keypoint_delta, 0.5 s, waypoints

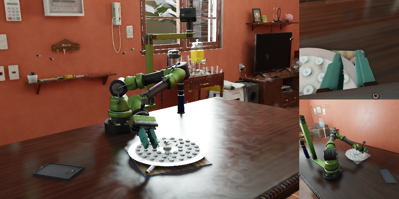R -9 383 1025, 26 50 -83, -89 -21 -40, 24. Camera 1228, -1 21 98, 100 3 0

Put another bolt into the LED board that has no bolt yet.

R406481461382545510377537551
